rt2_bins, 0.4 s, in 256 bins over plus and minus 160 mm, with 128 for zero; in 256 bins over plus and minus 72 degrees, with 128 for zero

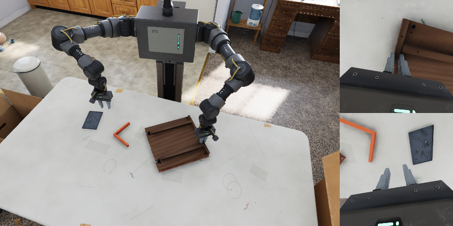R 450 -330 152, 0 0 -100, 0 -100 0, 35. L 551 284 51, 0 0 -100, 46 -89 0, 12. Base. Camera 1302 173 1166, -64 -8 -76, -13 99 1

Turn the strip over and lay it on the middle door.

0 128 128 128 128 128 128 173 128 128 125 128 128 128 255 128 128 128
